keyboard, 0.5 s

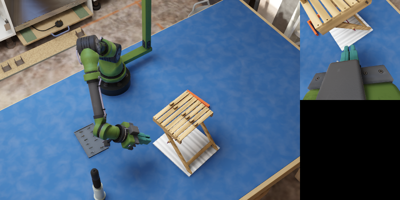R -11 1454 856, 72 66 21, 29 -2 -96, 6. Camera 1605, 0 81 59, 100 0 0

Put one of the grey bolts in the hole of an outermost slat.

> d65 r87 s38 i7 e3 l25 x6
